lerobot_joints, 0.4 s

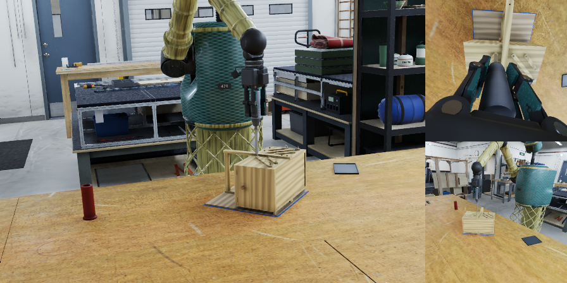R joints 139 -10 23 87 -9 -52 -15, 782 78 326, 0 0 -100, -69 72 1, 32. Torso joints 673. Base. Camera 2517 -99 626, -97 1 -22, 3 100 -5
{"j1.pos": 139.0, "j2.pos": -10.3, "j3.pos": 22.5, "j4.pos": 86.6, "j5.pos": -8.7, "j6.pos": -52.3, "j7.pos": -14.9, "grip.pos": 28, "t1.pos": 673.0, "forward.pos": 0.0, "left.pos": 0.0, "turn_left.pos": 0.0}

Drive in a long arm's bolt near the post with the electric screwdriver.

{"j1.pos": 139.0, "j2.pos": -10.6, "j3.pos": 22.5, "j4.pos": 86.4, "j5.pos": -8.7, "j6.pos": -52.3, "j7.pos": -14.7, "grip.pos": 20, "t1.pos": 673.0, "forward.pos": 0.0, "left.pos": 0.0, "turn_left.pos": 0.0}
